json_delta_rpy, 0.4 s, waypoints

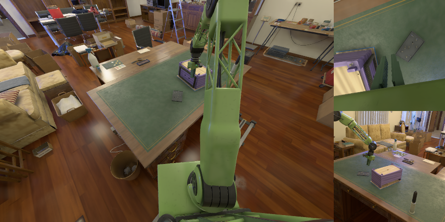R 845 -108 173, -20 2 -98, -56 82 13, 11. Base. Head -5 50. Camera 17 188 737, 64 -6 -77, -9 -100 0

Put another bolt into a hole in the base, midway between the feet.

{"arm": {"position": {"x": -43.6, "y": 67.0, "z": -31.1}, "rotation": {"roll": -12.5, "pitch": 20.3, "yaw": 5.6}}}
